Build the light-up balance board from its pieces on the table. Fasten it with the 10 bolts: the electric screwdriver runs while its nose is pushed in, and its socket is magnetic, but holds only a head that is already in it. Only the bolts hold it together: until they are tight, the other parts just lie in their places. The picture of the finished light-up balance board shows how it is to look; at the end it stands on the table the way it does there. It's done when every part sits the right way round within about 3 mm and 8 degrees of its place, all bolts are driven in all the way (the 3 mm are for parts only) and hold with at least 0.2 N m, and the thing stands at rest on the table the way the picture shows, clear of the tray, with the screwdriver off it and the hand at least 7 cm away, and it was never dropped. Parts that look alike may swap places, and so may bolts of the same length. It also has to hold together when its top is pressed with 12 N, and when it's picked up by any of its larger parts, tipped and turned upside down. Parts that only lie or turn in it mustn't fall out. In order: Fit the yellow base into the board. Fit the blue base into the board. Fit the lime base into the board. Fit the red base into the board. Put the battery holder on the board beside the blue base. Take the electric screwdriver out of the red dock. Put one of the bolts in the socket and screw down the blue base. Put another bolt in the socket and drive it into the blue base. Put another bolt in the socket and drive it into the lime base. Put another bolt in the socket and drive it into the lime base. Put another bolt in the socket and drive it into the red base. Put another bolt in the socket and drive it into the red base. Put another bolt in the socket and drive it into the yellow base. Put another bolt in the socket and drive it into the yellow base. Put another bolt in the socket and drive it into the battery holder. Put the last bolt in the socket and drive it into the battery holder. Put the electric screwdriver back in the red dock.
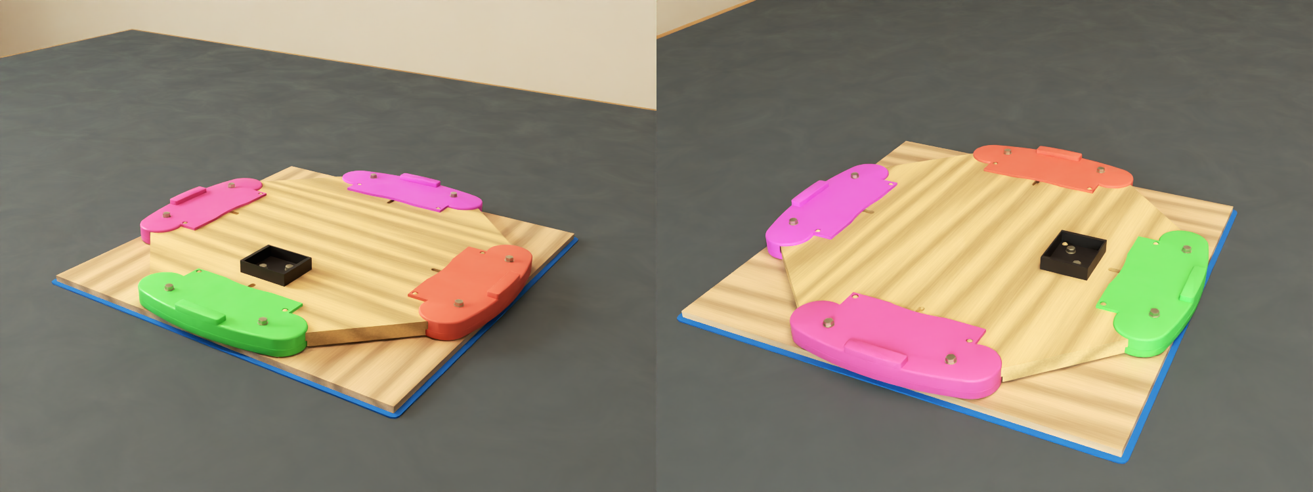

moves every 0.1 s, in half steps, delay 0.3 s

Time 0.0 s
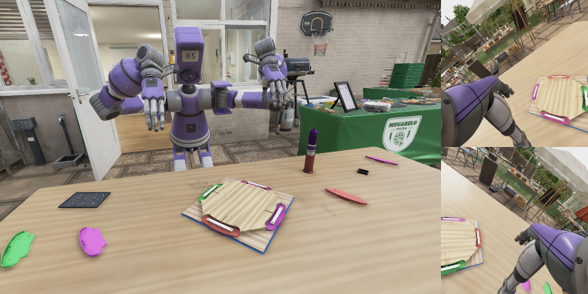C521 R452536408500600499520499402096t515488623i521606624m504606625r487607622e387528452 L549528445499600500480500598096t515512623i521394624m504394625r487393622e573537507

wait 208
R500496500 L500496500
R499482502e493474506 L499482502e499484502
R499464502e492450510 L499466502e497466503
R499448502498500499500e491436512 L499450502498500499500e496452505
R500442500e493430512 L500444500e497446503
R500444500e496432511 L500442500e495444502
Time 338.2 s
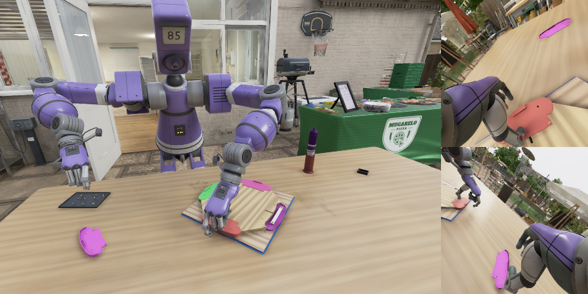C521 R398580379508599486554484417021t517521607i517572608m506543575r490540566e328520453 L496605368504600505557493582042t515492617i515414618m506456574r490460566e551524438

R508520479506458507500t500506500i500497500 L530458533494490504500
R504518484502454505500t499496500i500497499m500500499r500500499 L553466552492486505500
R501520485499450502500t500500498i501493497m500500497r500500497 L568472568490482505500e571496595
R500520487499448502500t501504497i502491496 L576476578487478506500
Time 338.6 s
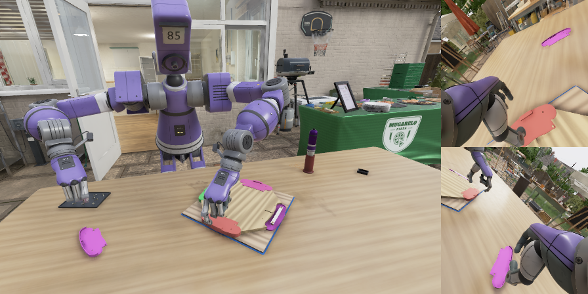C521 R399585373501600499567499426008t517529606i518562608m506543575r490540566e332534446 L497595369504600504557495582042t515492618i515414618m506456574r490460566e553519441

R502522488499446502500t501507497m500500497r500500497 L579478579486476508500
R504526489499442502500t501507498m500500497r500500497 L579480579487478506500
R501522485499438502500t499500502i498507503m500500503r500500503 L579474574487478506500e543520636
R501522485499438502500i498508504 L575474573487478506500
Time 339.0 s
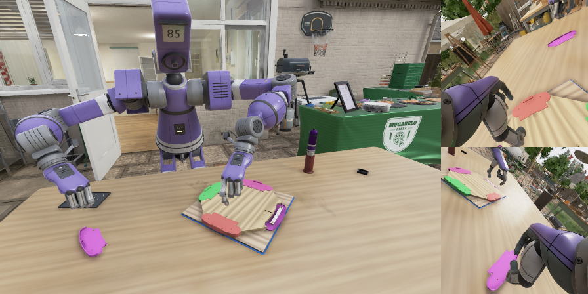C521 R399589370499600500590501457001t518532605i520554605m507543572r490540564e338543438 L512588384500600495544505590042t515492618i515414618m506456574r490460566e570518466

R501522485499438502500m500500502 L576476576487478506500
R501522485499436502500m500500501 L576476578487478506500
R503524486499438502500 L573478572489480507500
R503524486499438502500 L562482562490482505500
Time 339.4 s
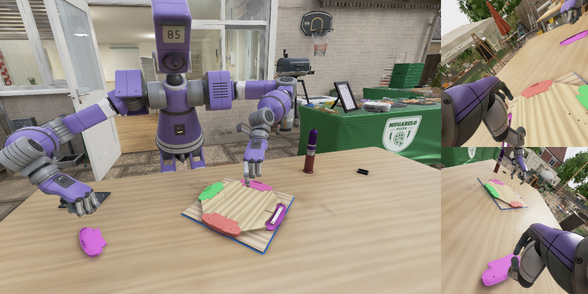C521 R400594367499600500600501500002t517534606i518559607m507543574r490540566e347551428 L528583400497599484528516595042t515492618i515414618m506456574r490460566e576522495

R501522485499442502500 L543488544492486504500
R502518488499452502500 L524494528
R501512492499466502500 L511498511499498502500
R500506496499480502500
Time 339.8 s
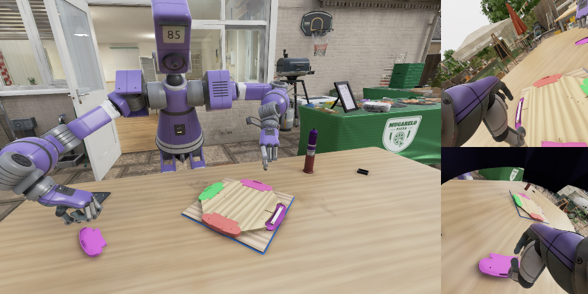C521 R400598365499600499593502538003t517534606i518560608m507543574r490540566e356553420 L540579412496597476515524596042t515492618i515414618m506456574r490460566e573527515

hold
R500502500
hold
hold
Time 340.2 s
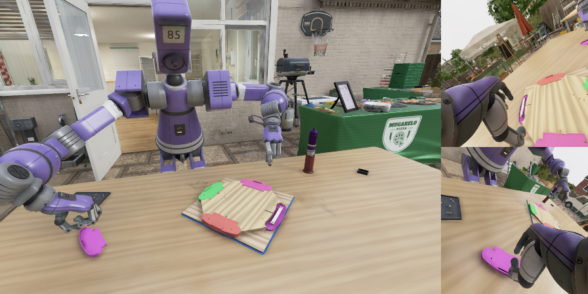C521 R400601363499600499579502561003t517534606i518560608m507543574r490540566e364553414 L543578416496596474512526596042t515492618i515414618m506456574r490460566e571529522

hold
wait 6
Re493490497
Re486480497
Re484472496
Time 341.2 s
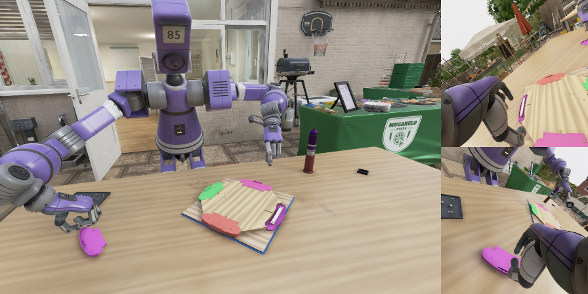C521 R400601363498600498579502561003t517534606i518560608m507543574r490540566e364553414 L543578416496597474512526596042t515492618i515414618m506456574r490460566e571528522

R500498500e489470496
Re491470496
Re491472495
hold
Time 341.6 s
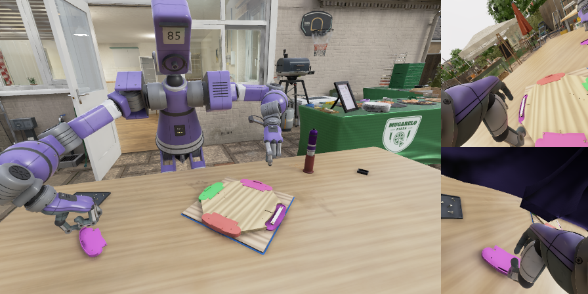C521 R400601363498600498579502561003t517534606i518560608m507543574r490540566e362550414 L543578416496597474512526596042t515492618i515414618m506456574r490460566e571529522

hold
hold
hold
hold
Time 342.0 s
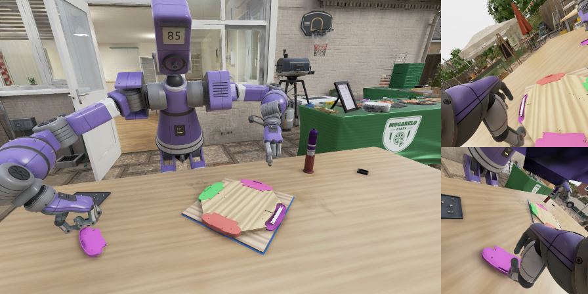C521 R400601363498600499579502561003t517534606i518560608m507543574r490540566e360544413 L543578416496597474512526596042t515492618i515414618m506456574r490460566e571529522

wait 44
R498502499
R496508499500498500500
R491518496
R483528494500496500500
R479536492e511504493
R485536494500498500500
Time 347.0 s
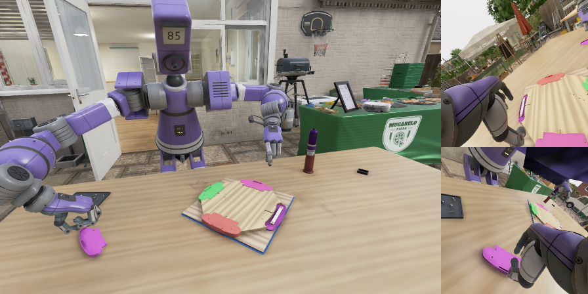C521 R400602363498600498579502561003t517534606i518560608m507543574r490540566e361545413 L543578416496597474512526596042t515492618i515414618m506456574r490460566e571529522

R491528496
R496522499
R498514499
R501508498
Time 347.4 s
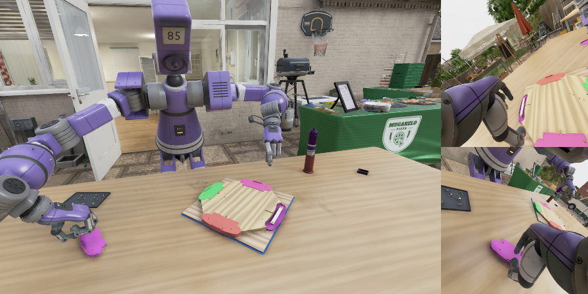C521 R396609361499600499578502563003t517534606i518560608m507543574r490540566e364547412 L543578416496597474512526596042t515492618i515414618m506456574r490460566e571529522

hold
hold
hold
hold
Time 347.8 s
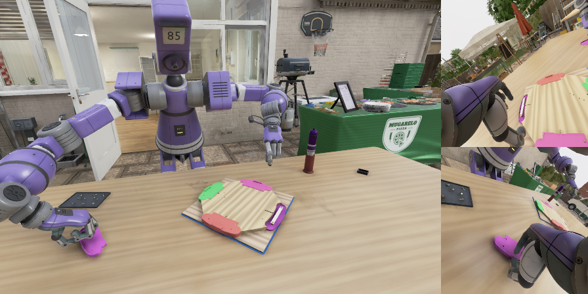C521 R396612361499600499578502563003t517534606i518560608m507543574r490540566e364547411 L543578416496597474512526596042t515492618i515414618m506456574r490460566e571529522

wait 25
R500506500
R499512502
R501514503
R500512500
R500510500
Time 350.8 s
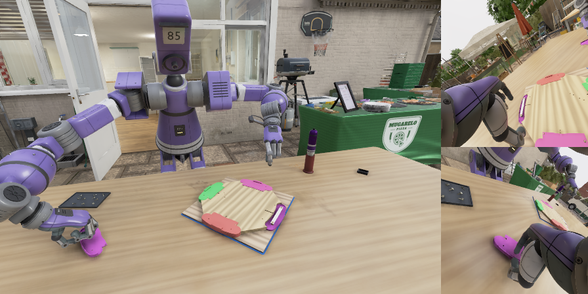C521 R396612361499600499578502563003t517534606i518560608m507543574r490540566e365548411 L543578416496597474512526596042t515492618i515414618m506456574r490460566e571529522

R500508500
Rt501499500
Ri499502502
hold
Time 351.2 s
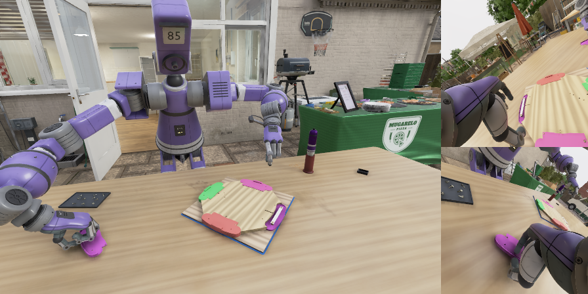C521 R396614361499600499578502563002t517534606i518559606m507543574r490540566e365549411 L543578416496596474512526596042t515492618i515414618m506456574r490460566e571529522

L500500500
Ri499503503e506524507
hold
Ri499503503
hold
Ri499504504
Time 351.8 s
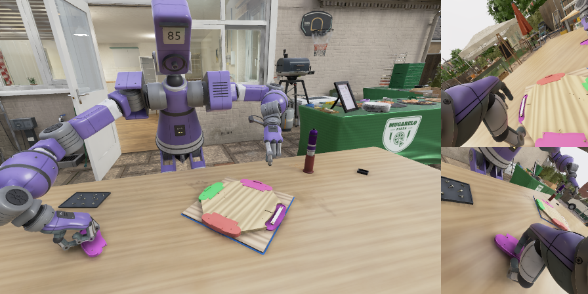C521 R396614361499600499578502563003t518533606i518559606m507543574r490540566e366551412 L543578416496596474512526596042t515492618i515414618m506456574r490460566e571529522

Rt500503500i500498502
Rt499505500i500497501
R498508499i500496501
Rt500503500i500496501
Rt500497500i500496501
hold
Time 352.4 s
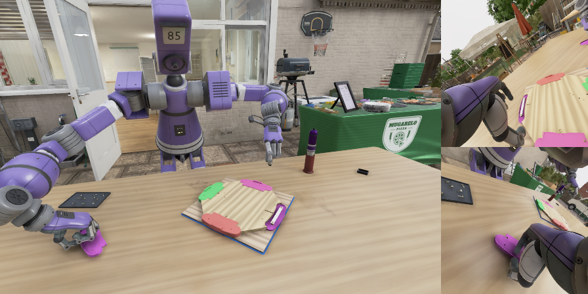C521 R397614361499600499578502563000t517536606i518558607m507543574r490540566e366551412 L544578416496596474512526596042t515492618i515414618m506456574r490460566e571529522

Ri500497501
Rt501500500i500501501
Rt501508497i501495498m500500498r500500498
Rt502515493i502490494m500500497r500500497
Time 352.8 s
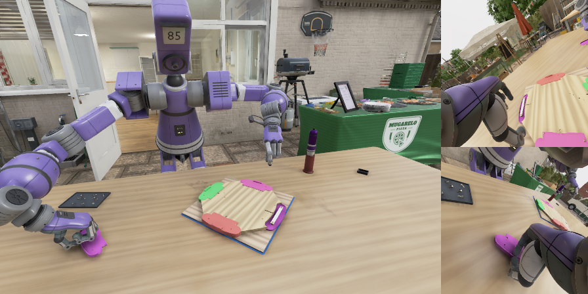C521 R397614361499600499578502563000t517535606i519554607m507543574r490540566e366551412 L544578416496596474512526596042t515492618i515414618m506456574r490460566e571529522

Rt502517490i503486491m500500497
Rt502515491i503487492m500500497r500500497
Rt502516491m500500497r500500497
Rm500500497
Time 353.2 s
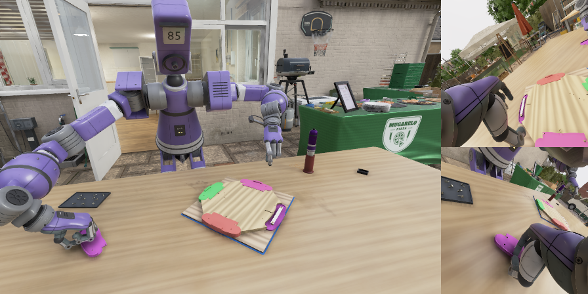C521 R396614361499600499578502563000t518538605i520552606m507543572r490540564e366551412 L544578416496597474512526596042t515492618i515414618m506456574r490460566e571529522

Rt502516490m500500497r500500497
Ri503486491m500500497
Rm500500497r500501497
Rm500500497
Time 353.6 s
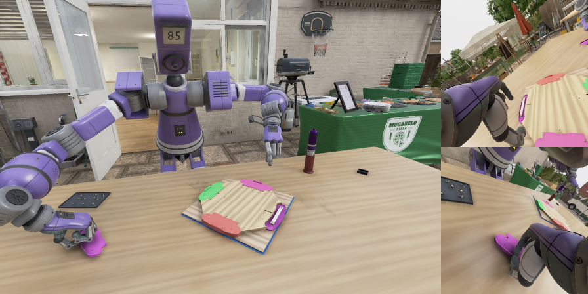C521 R396614361499600499578502563000t518538606i519552606m507543568r490540560e366551412 L543578416496596474512526596042t515492618i515414618m506456574r490460566e571529522

Rr500501498
Rm500501498r500501498
hold
Rm500501499r500501499
hold
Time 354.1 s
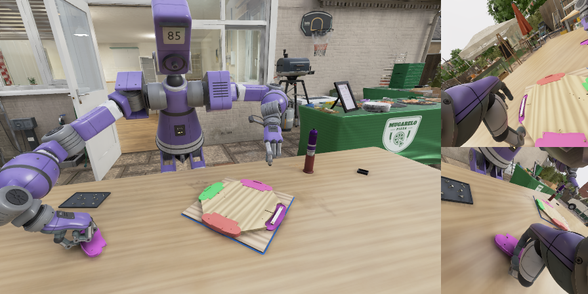C521 R396614361499600499578502563000t518538606i519552606m507544564r490542556e366551412 L544578416496596474512526596042t515492618i515414618m506456574r490460566e571529522

Rr500501500
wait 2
R498504499
R498496499
R498482499
R500464500
R500452500
R499450502500504500500
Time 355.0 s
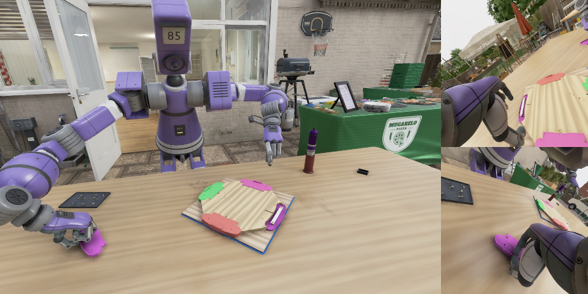C521 R396613361498600499578502563000t518538606i519552607m507545563r490543556e365551412 L543578416496597474512526596042t515492618i515414618m506456574r490460566e571529522

R499454502500512500500
R500462506500526500500
R501470509501538498500
R500476513501548498500
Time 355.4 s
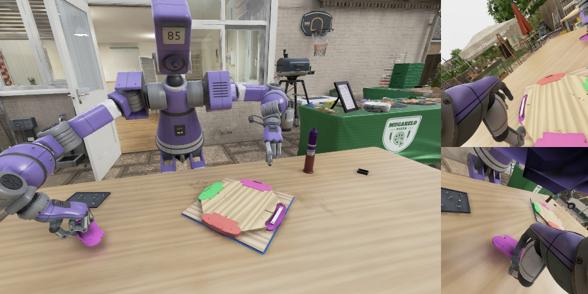C521 R396604361498600498579502562000t517538606i519552607m507545563r490543556e363548413 L543578416496597474512526596042t515492618i515414618m506456574r490460566e571529522

R500478513501554498500
R500482513501554498500e446482546
R500482513501552498500
R498482512501550498500
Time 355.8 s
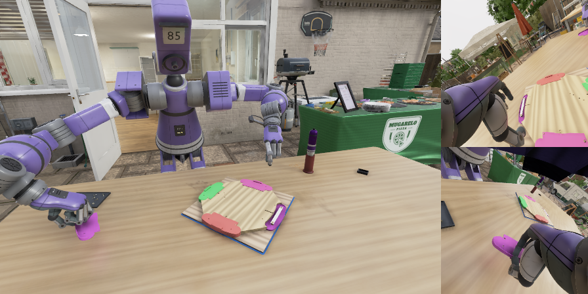C521 R396597363498600499595502532000t517538606i519552607m507545563r490543556e352546421 L543578416496597474512526596042t515492618i515414618m506456574r490460566e571529522

R498482512501552498500t503517490i503485490
R500482513501554498500t503517489
R501482513500554500500
R501482513500554500500i503485489
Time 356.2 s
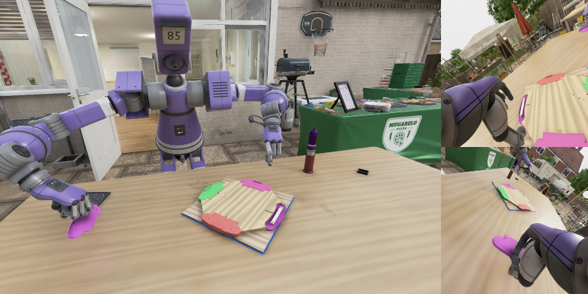C521 R396593366498600500600502495000t517538606i519552607m507545563r490543556e342542430 L543578416496597474512526596042t515492618i515414618m506456574r490460566e571529522

R501480513501554498500
R501482513501554498500
R502482511501552498500
R500482511499550497500
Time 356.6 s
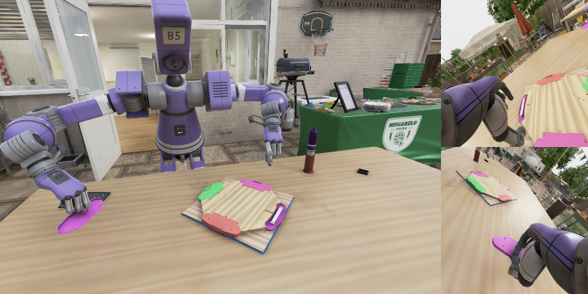C521 R396590369498600500591502458000t517538606i520551607m507545563r490543556e335536438 L543578416496597474512526596042t515492618i515414618m506456574r490460566e571529522

R499482515499548497500
R498478523495546496500
R498476533486540491500
R496474550477526483500t503517490i503485489
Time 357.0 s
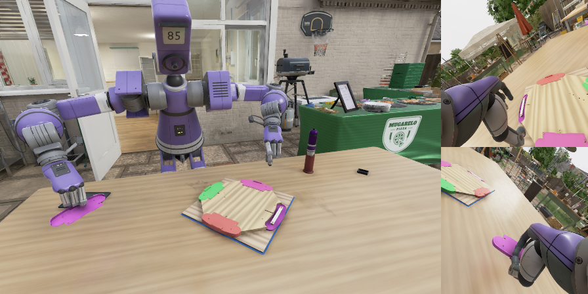C521 R396586371499600500570501428000t517538606i520551607m507545563r490543556e332531444 L543578416496597474512526596042t515492618i515414618m506456574r490460566e571529522

R496476561472512479500
R496480550477502483500
R499488532485500488500
hold
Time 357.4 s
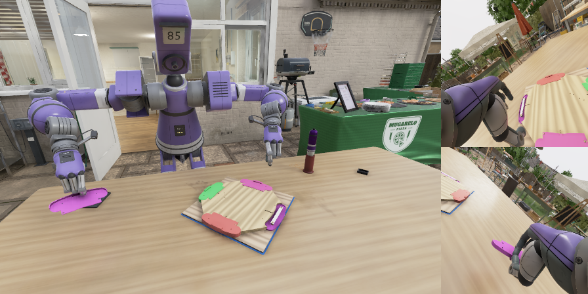C521 R396581380508598485553483417000t518540606i520550607m507545563r490543556e327518458 L543578416496596474512526596042t515492618i515414618m506456574r490460566e571529522

R501500503
hold
Rt503516490
hold
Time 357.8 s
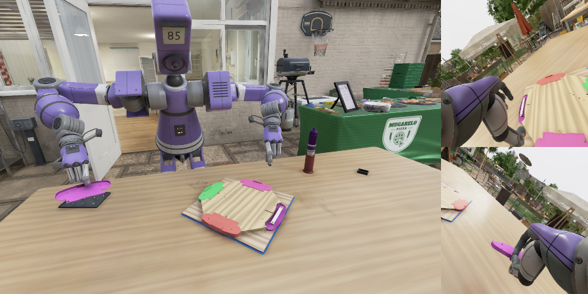C521 R396579384513597478552474419000t518540606i520550607m507545563r490543556e327513463 L543578416496597474512526596042t515492618i515414618m506456574r490460566e571529522

hold
hold
Ri503485488
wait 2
B499502500
B496508499
B493516497
B489523495
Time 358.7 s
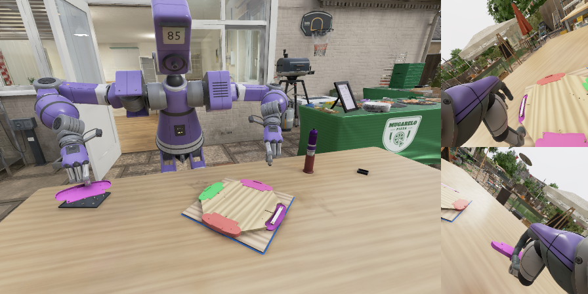C521 R396579384513597478552475418000t518540606i520550607m507545563r490543556e327513463 L543578416496597474512526596042t515492618i515414618m506456574r490460566e571529522

B487529495
B485533494
B484535494
Rt503516491 B485533494
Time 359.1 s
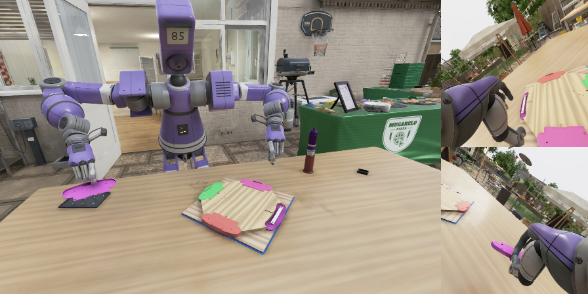C521 R401579389513597478551475418000t518540606i520550607m507545563r490543556e334513470 L549578420495597474513526596042t515492618i515414618m506456574r490460566e579529526

B486530495
B488525495
B491518496
B495511498
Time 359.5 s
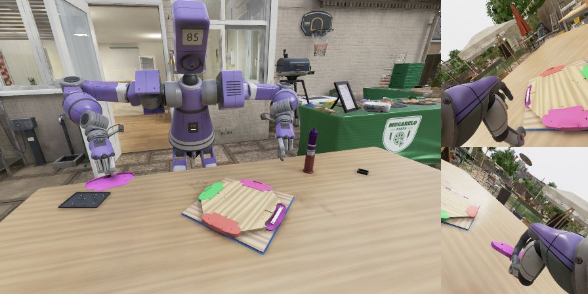C521 R412579399513597478550475417000t517540606i520550607m507545563r490543556e346513482 L560578427495596474515526595042t515492618i515414618m506456574r490460566e592529533

hold
hold
Ri504484487
hold
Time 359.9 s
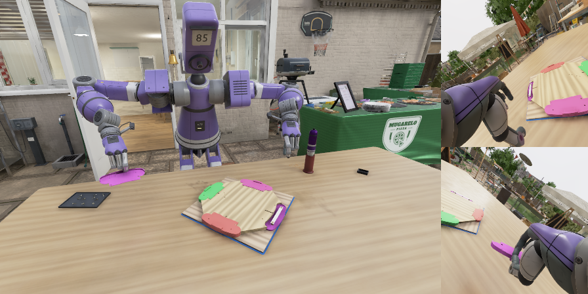C521 R417579404512597478549475417000t517540606i520550607m507545563r490543556e350513486 L565578431495596474515526595042t515492618i515414618m506456574r490460566e597529536

hold
hold
hold
hold
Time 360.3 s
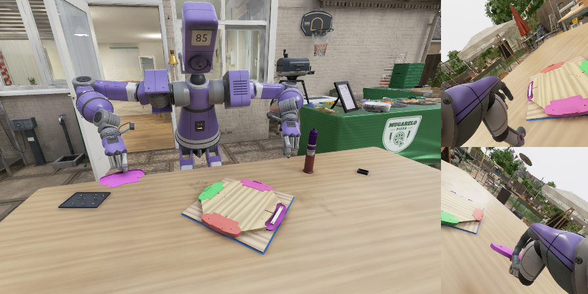C521 R416579404513597478549475417000t517540606i519550607m507545563r490543556e350513486 L565578431495597474515526595042t515492618i515414618m506456574r490460566e596529536

hold
hold
hold
hold
hold
Rt504515490
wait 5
R504500500503502499500
R518500498510506497500
R538502495517510496500
R560504493529518492500
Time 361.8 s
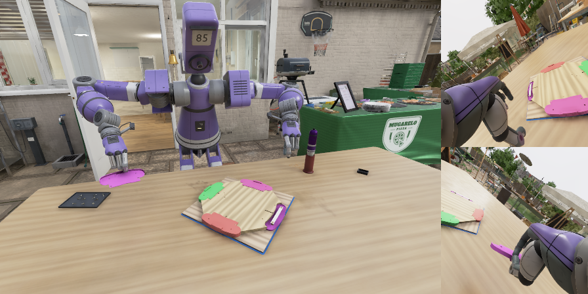C521 R416579404512597478549475417000t517540606i519550607m507545563r490543556e350513485 L565578431495597474515526595042t515492618i515414618m506456574r490460566e596529536

R576504490538524489500
R583504490543526488500
R583504490542526490500
R583506490542528490500
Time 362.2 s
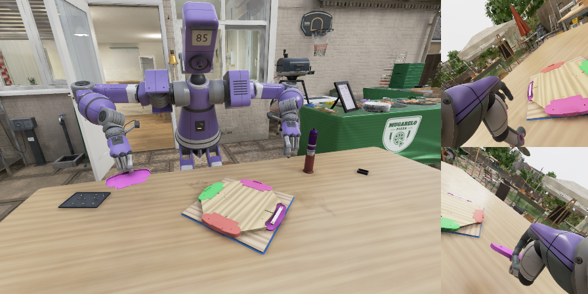C521 R426580403515598492540486409000t517540606i519550607m507545563r490543556e352524474 L565578431495597474515526595042t515492618i515414618m506456574r490460566e596529536

R589506491545528489500t505515491e568566399
R589508491545528489500
R592508489545528487500
R588508493545528487500
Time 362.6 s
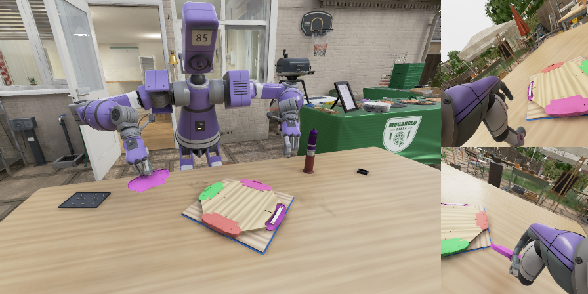C521 R443581402524595518521513403000t517540606i519550607m507545563r490543556e363540454 L565578431495597474515526595042t515492618i515414618m506456574r490460566e596529536

R588508493545530487500
R588510493545530489500
R588510493543528488500e578520452
R586508494541526488500
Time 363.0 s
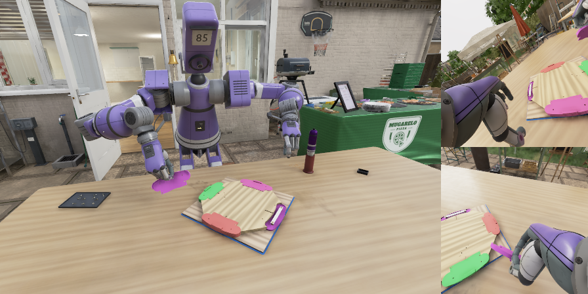C521 R460582402537584539506540408000t517540606i519550607m507545563r490543556e375547441 L565578431495597474515526595042t515492618i515414618m506456574r490460566e596529536

R582506492538526489500
R583508495541528488500
R587510496544528486500
R591510498545530487500
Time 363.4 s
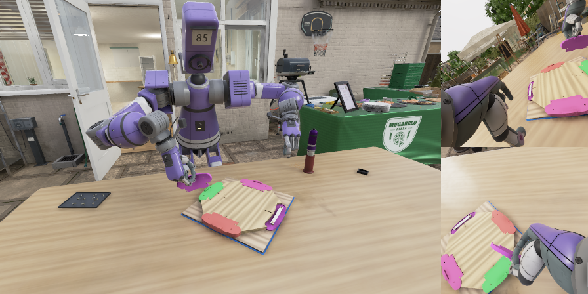C521 R481583401554563555492569428000t517540606i519550607m507545563r490543556e395554430 L565578431495597474515526595042t515492618i515414618m506456574r490460566e596529536

R588508499545528489500
R586506498543528488500
R586508498544530486500
R586508498544530486500
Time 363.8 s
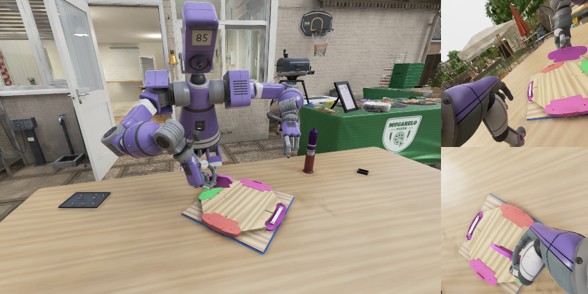C521 R500584401571539559487589456000t517540606i519550607m507545563r490543556e411559427 L565578431495597474515526595042t515492618i515414618m506456574r490460566e596529536

R579510500543526488500e559518503
R566506499534522489500
R545506500524518494500
R523502500512510496500
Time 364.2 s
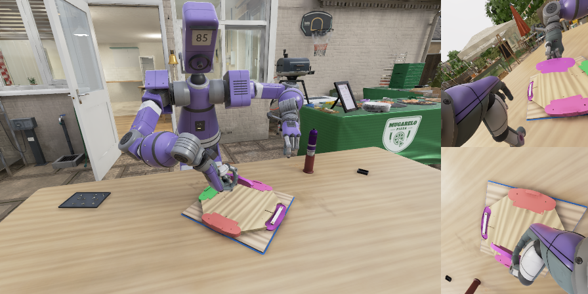C521 R518584400584515552490599489000t517540606i519550607m507545563r490543556e425563427 L565578431495597474515526595042t515492618i515414618m506456574r490460566e596529536

R508502501505504498500
hold
R500500500
hold
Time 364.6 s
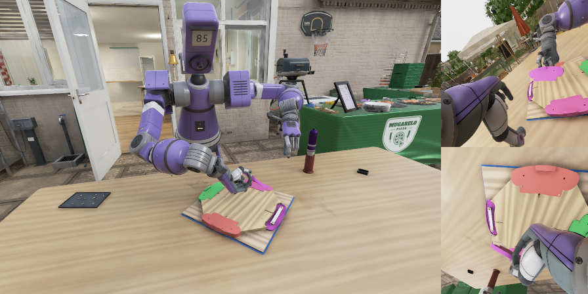C521 R527585400590503544494600505000t517540606i519550607m507545563r490543556e429565428 L565578431495597474515526595042t515492618i515414618m506456574r490460566e596530536

hold
hold
hold
hold
hold
hold
hold
hold
hold
hold
hold
hold
hold
Ri504484486
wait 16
Rt505515492
hold
hold
hold
hold
hold
hold
hold
hold
hold
hold
hold
hold
hold
hold
R498502499
R492508499
R484516498502500501500
R478526496
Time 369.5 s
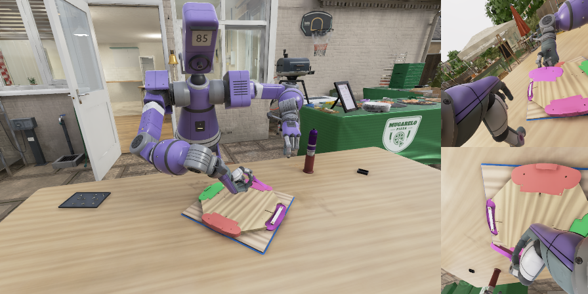C521 R527585400590503544494600505000t517540606i520550607m507545563r490543556e429565428 L565578431495597474515526595042t515492618i515414618m506456574r490460566e596530536

R472532494500502500500
R470538495500502500500
R470538495
R480534497
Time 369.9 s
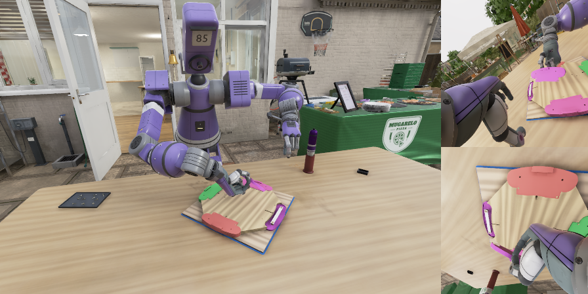C521 R523589399590503544494600506000t517540606i520550607m507545563r490543556e426567429 L565578431495597474515526595042t515492618i515414618m506456574r490460566e596530536

R487530500t506515492
R496522500
R498516499i504484485
R500510500
